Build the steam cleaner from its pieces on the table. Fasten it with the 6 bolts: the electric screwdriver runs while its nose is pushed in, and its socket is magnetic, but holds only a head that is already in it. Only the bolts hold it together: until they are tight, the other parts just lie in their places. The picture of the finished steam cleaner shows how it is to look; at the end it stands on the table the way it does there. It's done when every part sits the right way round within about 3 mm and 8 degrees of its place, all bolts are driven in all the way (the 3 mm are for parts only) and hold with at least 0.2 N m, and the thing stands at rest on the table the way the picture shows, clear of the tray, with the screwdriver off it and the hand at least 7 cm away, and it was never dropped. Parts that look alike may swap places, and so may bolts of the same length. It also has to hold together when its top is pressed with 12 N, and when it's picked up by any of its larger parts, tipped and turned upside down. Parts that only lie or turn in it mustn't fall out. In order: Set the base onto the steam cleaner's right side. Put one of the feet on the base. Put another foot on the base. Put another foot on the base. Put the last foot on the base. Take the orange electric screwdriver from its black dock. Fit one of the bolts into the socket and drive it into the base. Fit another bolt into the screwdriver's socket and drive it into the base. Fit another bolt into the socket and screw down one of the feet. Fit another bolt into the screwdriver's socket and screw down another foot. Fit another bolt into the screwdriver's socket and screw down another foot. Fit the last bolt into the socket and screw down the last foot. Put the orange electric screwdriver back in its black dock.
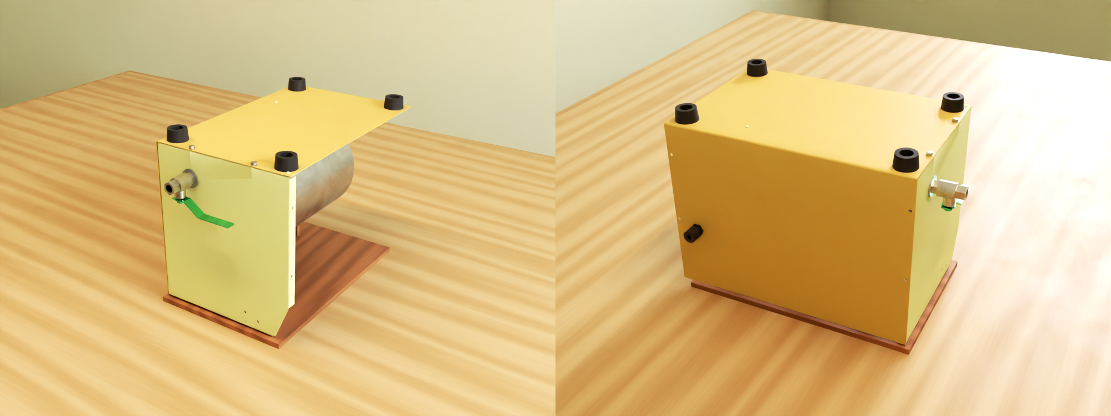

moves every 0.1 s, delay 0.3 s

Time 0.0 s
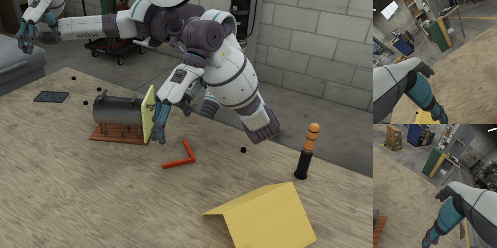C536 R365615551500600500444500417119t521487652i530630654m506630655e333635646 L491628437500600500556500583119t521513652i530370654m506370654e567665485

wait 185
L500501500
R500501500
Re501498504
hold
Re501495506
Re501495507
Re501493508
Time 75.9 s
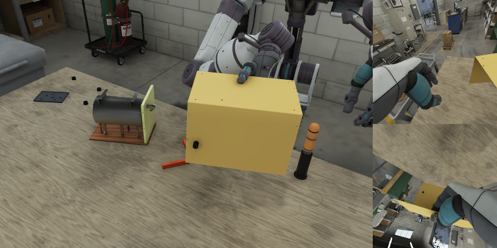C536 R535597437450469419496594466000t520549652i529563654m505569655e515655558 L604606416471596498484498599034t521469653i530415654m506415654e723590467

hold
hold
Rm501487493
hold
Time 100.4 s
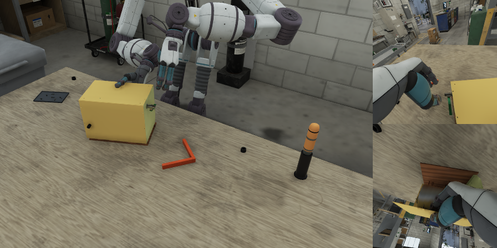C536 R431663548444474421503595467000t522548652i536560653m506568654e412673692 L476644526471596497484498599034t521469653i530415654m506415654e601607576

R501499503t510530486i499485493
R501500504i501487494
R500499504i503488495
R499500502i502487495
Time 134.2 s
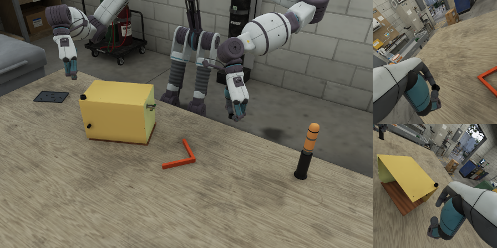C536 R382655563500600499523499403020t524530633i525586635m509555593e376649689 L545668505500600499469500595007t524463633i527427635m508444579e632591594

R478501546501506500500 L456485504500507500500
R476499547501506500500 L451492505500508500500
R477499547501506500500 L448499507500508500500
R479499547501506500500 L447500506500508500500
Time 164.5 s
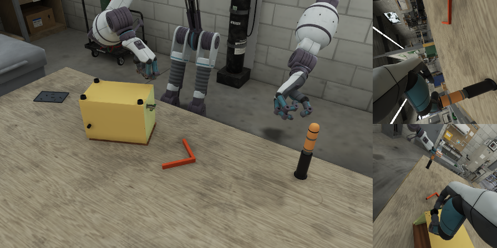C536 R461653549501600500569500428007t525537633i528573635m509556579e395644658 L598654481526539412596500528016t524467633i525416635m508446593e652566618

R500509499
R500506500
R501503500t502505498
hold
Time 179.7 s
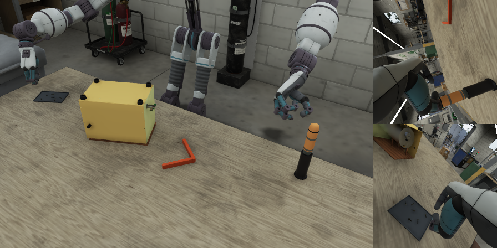C536 R318688607500600500512500401002t524541633i527574635m508554593e358637735 L598654481526539412596500528015t526466634i525416635m508446593e652566618

Lt511447466i504493497m500468519
Lt495469479i503495499m500482509
Lt494488492m500488503
Lt496495498i501499500
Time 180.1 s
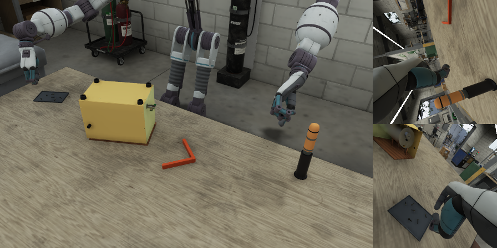C536 R318688607500600500512500401002t524541633i527574635m508554593e358637735 L598654481526539412596500528000t592403612i531403631m507412632e652566618

hold
Lt499499500
hold
hold
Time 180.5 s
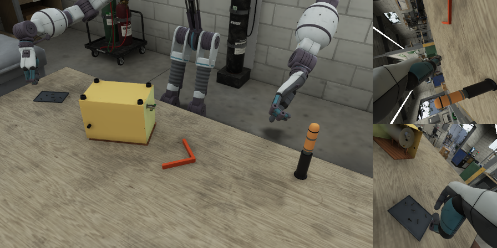C536 R318688607500600500512500401002t524541633i527574635m508554593e358637735 L598654481526539412596500528000t584383598i533399630m507396637e652566618

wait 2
L500501498
L501503492
L503505484
L506509476
L508512472
L512513472
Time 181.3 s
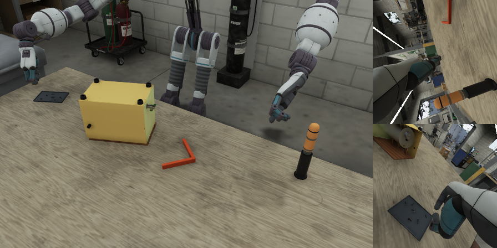C536 R318688608500600500512500401002t524541633i527574635m508554593e358637735 L598655479526539412596500528000t583382598i533400630m507395637e652566617

L514512473
L516512473
L516511474
L515509479
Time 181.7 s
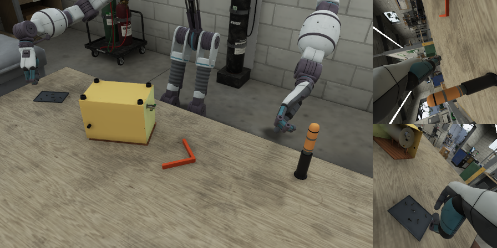C536 R318688607500600500512500401002t524541633i527574635m508554593e358637735 L601660468526539412596500528000t583382598i533400630m507395637e647572610

L514507486
L515504493e495501494
L514502498
L514500502
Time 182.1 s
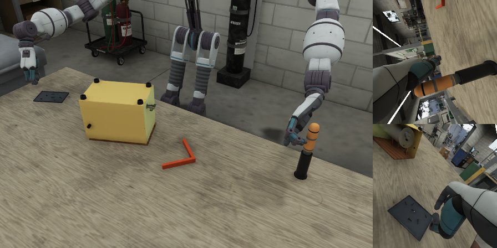C536 R318688607500600500512500401002t524541633i527574635m508554593e358637735 L608664457526539412596500528000t583382598i533400630m507395637e642577603

L513503506
L510499505
L506499503
L503500501
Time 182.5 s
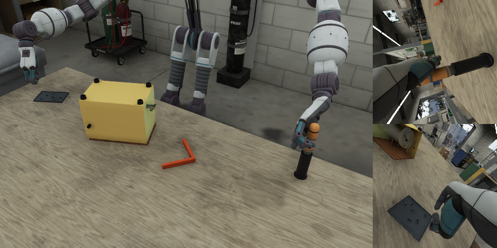C536 R318688608500600500512500401002t524541633i527574635m508554593e358636735 L614666456526539412596500528000t583382598i533400630m507395637e641577602

L501500500
hold
Li500507497m500508497
Li499516491m500518491
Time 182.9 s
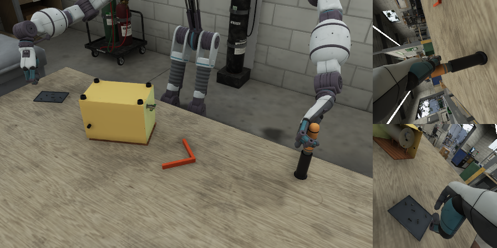C536 R318688608500600500512500401002t524541633i527574635m508554593e358636735 L617666457526539412596500528000t583382598i533400630m507395637e642577603

Li499515491m500517490
Li499514490m500515489
Li500497503m500513488
L499500499m500512487
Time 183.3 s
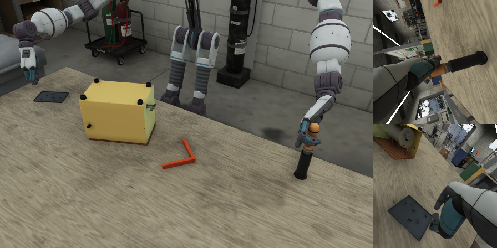C536 R318688608500600500512500401002t524541633i527574635m508554593e358636735 L617666457526539412596500528000t583382598i533411623m507409631e642577603

L498501498i500503498m500502498
L497501496t498499500i500505497m500502497
L497501496t496498499i500505496m500503496
L497501496t495498499i500506495
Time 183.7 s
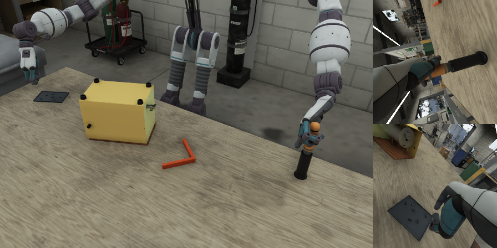C536 R318688607500600500512500401002t524541633i527574635m508554593e358636735 L616666457526539412596500528000t583382598i532412624m507425615e642577603

L498501497t495498499i500506494m500504495
L498500497t496498499i500506494m500503495
L498500497t499500500i500504495m501503495
L499500497t503501501i500504496m500503495
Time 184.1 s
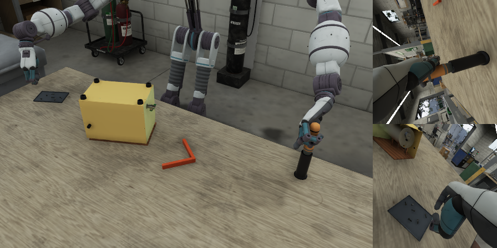C536 R318688607500600500512500401002t524541633i527574635m508554593e358636735 L615666455526539412596500528000t579380597i532422617m507428612e641578601

Lt506503502i500504496m500503495
Li500504496m500502495
Li500504496m500502495
Lm500502495
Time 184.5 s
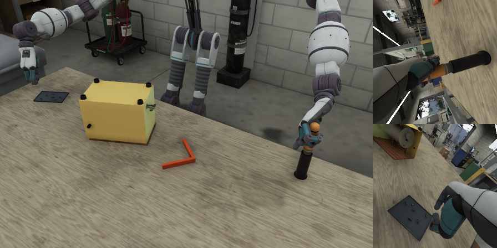C536 R318688607500600500512500401002t524541633i527574635m508554593e358636735 L615666454526539412596500528000t580380597i532427613m507432605e640578601

Li500504496m500502495
Lm500502495
Li499503496
L501498500i499503496m500501495
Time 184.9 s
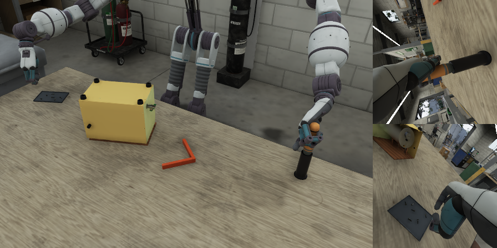C536 R318688607500600500512500401002t524541633i527574635m508554593e358636735 L614666454526539412596500528000t583382598i532430612m507435600e640578601

L501495500i500503496m500501495
L501490500i500503496m500501495
L501486501i500503496m500501495
L500477501i500503495m500501495
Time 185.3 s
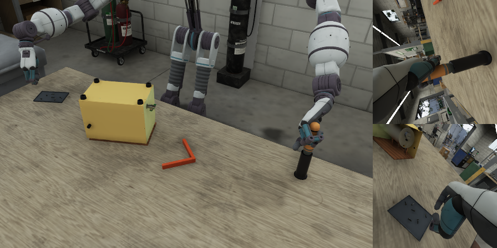C536 R318688607500600500512500401002t524541633i527574635m508554593e358636735 L614666454526539412596500528000t583381598i531433610m507438598e640578601

L498468501i500503495m500501495
L498462501i500503495m500501495
L499462501i500503495m500501494
L500463501i500503495
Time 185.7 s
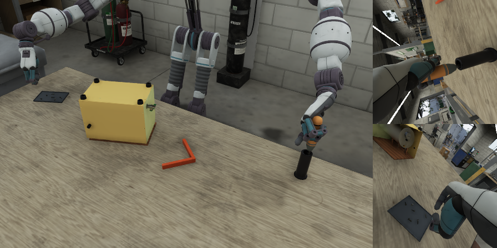C536 R318687607500600500512500401002t524541633i527574635m508554593e358636735 L615656454526539412596500528000t583381598i532436609m507440596e643574604

L501465500i500503495m500500494
L500470499i500503495m500500494
L499477500i500503495m500500494
L498487501i500503495m500500494
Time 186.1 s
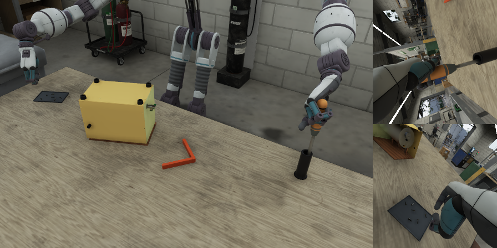C536 R318688607500600500512500401002t524541633i527574635m508554593e358636735 L615640454526539412596500528000t583381598i531439607m507443594e647570609

Li500502494m500500494
Li500502494m500500494
Li500502494m500500494
Li500502494m500499493
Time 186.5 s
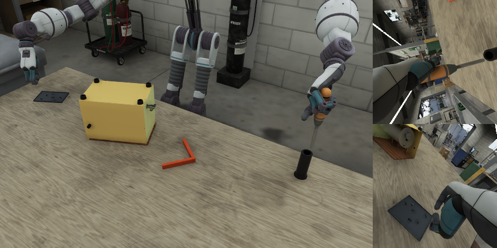C536 R318688607500600500512500401002t524541633i527574635m508554593e358636735 L615634454526539412596500528000t583381598i531442606m507445593e648568611

Li500502494m500499493
Li500502494m500499493
Li500502494m500499493
Li500502494m500499493
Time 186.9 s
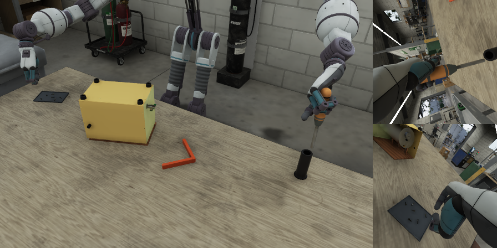C536 R318688607500600500512500401002t524541633i527574635m508554593e358636735 L615634454526539412596500528000t583381598i531443605m507446592e648569611

Li500502494
Li500502494m500499493
Li500502493
Lm500499493
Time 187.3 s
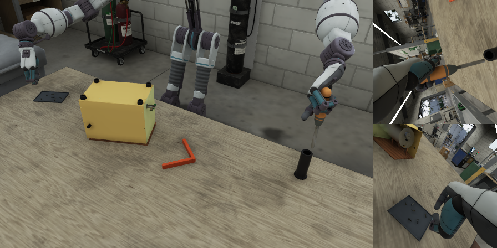C536 R318688607500600500512500401002t524541633i527574635m508554593e358636735 L615634454526539412596500528000t583382598i531445604m508448591e648569611

Li500502493
Lm500498493
Lm500498493
Li500502493
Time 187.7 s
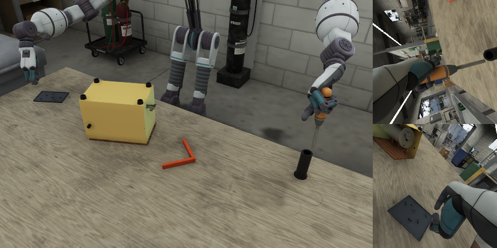C536 R318688607500600500512500401002t524541633i527574635m508554593e358636735 L615634454526539412596500528000t583382598i531447603m508449590e648569611

Lm499498493
hold
Lm500498492
Li500501493
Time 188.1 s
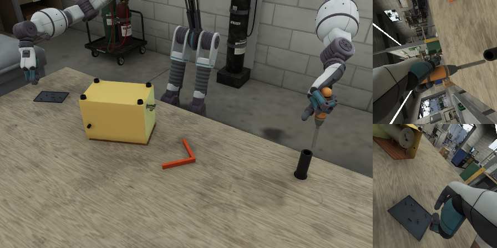C536 R318688607500600500512500401002t524541633i527574635m508554593e358636735 L615634454526539412596500528000t583382598i531448602m508450589e648569611

hold
Li500501493
hold
Li500501493m499498492
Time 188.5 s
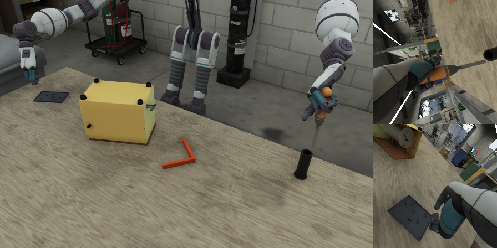C536 R318688607500600500512500401002t524541633i527574635m508554593e358636735 L615634454526539412596500528000t583382598i531449601m508451588e648569611

hold
hold
Li500501493
hold
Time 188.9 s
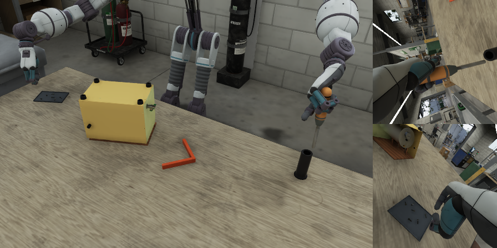C536 R318688607500600500512500401002t524541633i527574635m508554593e358636735 L615634454526539412596500528000t583382598i531450601m507452587e648569611

hold
Li500501493m500497492
hold
hold
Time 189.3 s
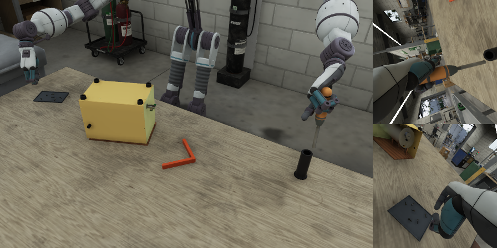C536 R318688607500600500512500401002t524541633i527574635m508554593e358636735 L615634454526539412596500528000t583382598i531450600m507452587e648569611

Li500501492m500497492
hold
hold
hold
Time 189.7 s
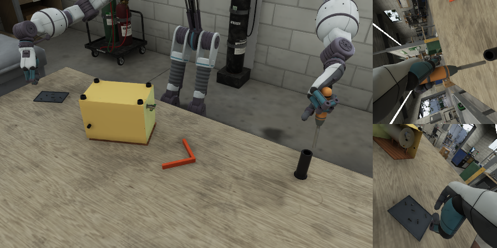C536 R318688607500600500512500401002t524541633i527574635m508554593e358636735 L615634454526539412596500528000t583382598i531451600m508453587e648569611

Lm499497492
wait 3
Lm500497492
hold
hold
Li500501492
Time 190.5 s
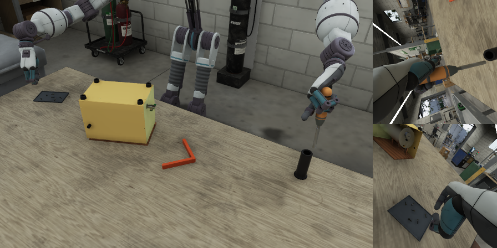C536 R318688607500600500512500401002t524541633i527574635m508554593e358636735 L615634454526539412596500528000t583382598i531452600m507453586e648569611

hold
hold
L500500501501500500500
hold
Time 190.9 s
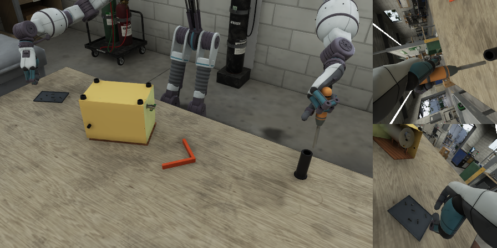C536 R318688607500600500512500401002t524541633i527574635m508554593e358636735 L615634454526539412596500528000t583382598i531452599m508454586e648569611

hold
hold
hold
hold
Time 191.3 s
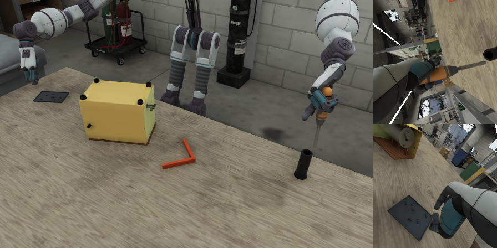C536 R318688607500600500512500401002t524541633i527574635m508554593e358636735 L615634454526539412596500528000t583382598i531452599m508454585e648568611

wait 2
R500500500500501499500
R501501499503504497500 L494495505500501501500
R504502498508509494500 L487487509498503503500
R507503498513516491500 L479477512497506504500
R509505498517522489500 L471469514496508505500
R510505497518526491500 L466467516495508506500
R511506497518529494500 L465469516494508506500
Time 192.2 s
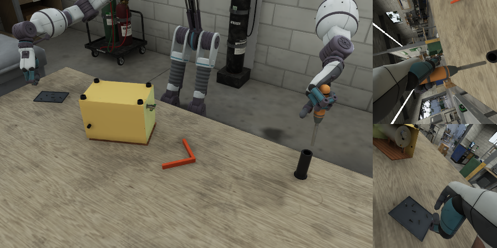C536 R319688607505600505505505400002t524541633i527574635m508554593e358636733 L612631455524538411596502526000t583382598i531452599m508454585e649568612

R512506498516530498500 L462476517494508506500
R511505498514531503500 L460482517495506506500
R512505499511531506500 L457489517495505506500
R512505499509531508500 L455495518495504506500
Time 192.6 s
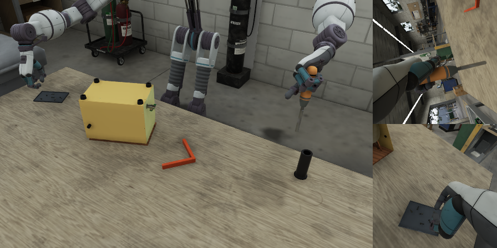C536 R324690607525594524471531409002t524541633i527574635m508554593e358636723 L598617461510532406598511515000t583382598i531453599m508454585e652565617

R512505501506531510500 L454499520495503507500
R513505501504531513500 L453499520494503507500
R513505502501531515500 L452499520494503506500
R513504502498530516500e511517499 L451500519496502506500
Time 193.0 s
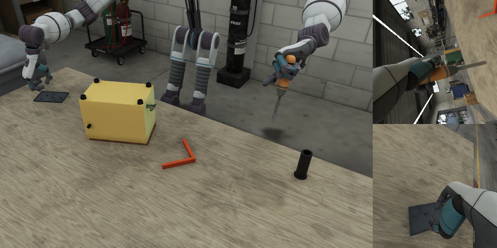C536 R329692606532591526432541439002t524541633i527574635m508554593e360639719 L580612469501525403598520506000t583382598i531453599m508454585e653566619

R514505502496529517500 L450500520497500506500m500497492
R514506502494528518500 L450500522498499505500
R512502500494524516500 L451498522498498505500
R510504502495517513500 L453500522498498505500i501501492m499497492
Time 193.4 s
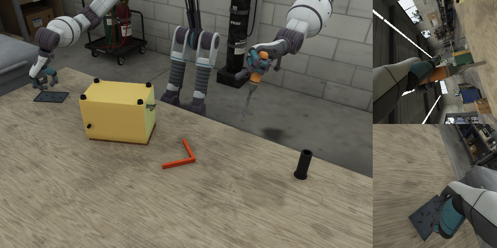C536 R334694606523596514406525479002t524541633i527574635m508554593e365645719 L559611477496517402595530501000t583382598i531453599m508454585e651568616

R507503501497510508500 L452501522499498505500
R503502501 L451500521500498505500
L450500521501498504500i500500492m500496492
L449499521503497503500
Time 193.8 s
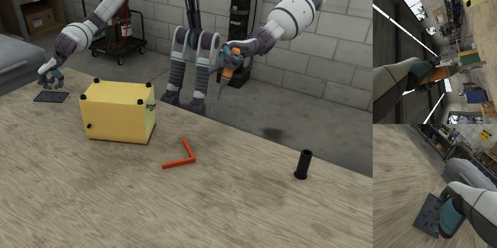C536 R338696606503600500401503513002t524541633i527574635m508554593e372653718 L538612487497514401593538503000t583382598i531453598m508454585e647570609

L449498521504497502500i500500492
L450498521505497502500
L451498521505497501500e468506468
Re498498500 L451498520505497501500i500500492
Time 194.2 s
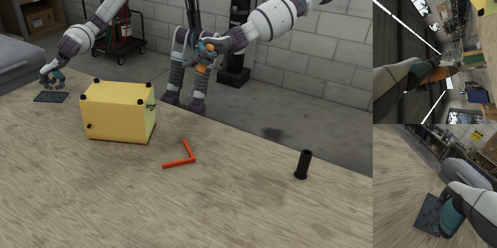C536 R338697606500600499401500516002t524541633i527574635m508554593e373654718 L517612496500515401590543507000t583382598i531454598m508455584e639574598

L451498519506498500500m500496492
L451497521508499499500
L452500521510500498500
L453497519510500498500i500500492e460498473
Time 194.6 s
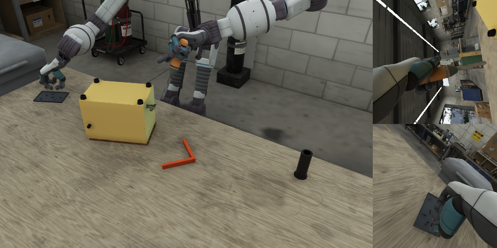C536 R339697607500600500401500516002t524541633i527574635m508554593e373654718 L496612505504521402589544514000t583382598i531454597m508455584e625577585

L453496519510501498500
L452496519510502498500m499496492e457494476
L452497520511503497500
L453496520511506497500e461489482
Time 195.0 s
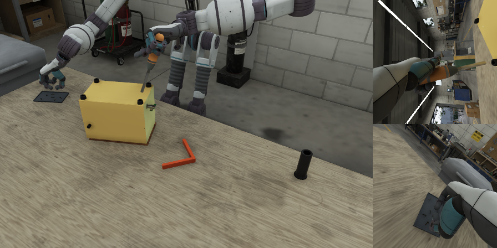C536 R338696606500600499401500516002t524541633i527574635m508554593e373654718 L475612513506533406590539519000t583382598i531455597m508456583e609578573

L453496520511508497500m500496492
L453497519511508496500
L452498520512509496500e461486488
L452498519512509496500m500496492
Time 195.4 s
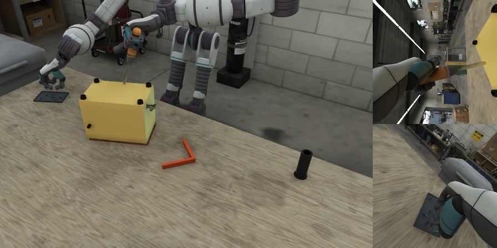C536 R338697606500600499401500516002t524541633i527574635m508554593e372654718 L454611522503546411593532520000t583382598i531455597m507456583e590575563

L452497519511511497500e465486492
L452499519510515498500
L453497518509517499500i500500492e473488495
L455497518509517499500
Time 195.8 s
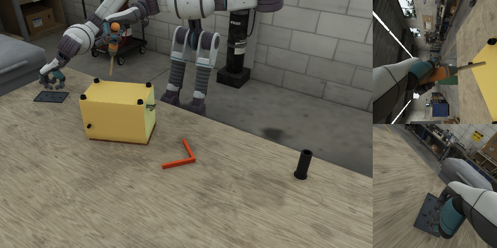C536 R338696606500600499401500516002t524541633i527574635m508554593e373653718 L433611531497559419597522512000t583382598i531455596m507456582e573570558

L456500518509517499500m500496492e473486497
L456502517510518500500
L459509516509518501500
L464517514507519503500i501500492m500496492e479498500
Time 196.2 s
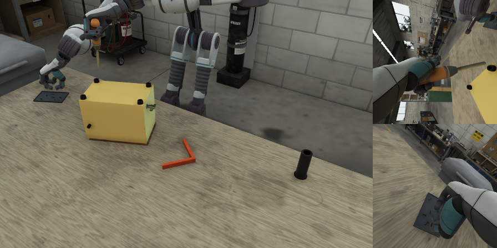C536 R338697606500600499401500516002t524541633i527574635m508554593e373654718 L412612540482569429598518493000t583382598i531456596m508456582e560565556

L469524512505520505500
L473528510504520506500
L475533510505520506500i500500492m500496492
L475532509505519506500
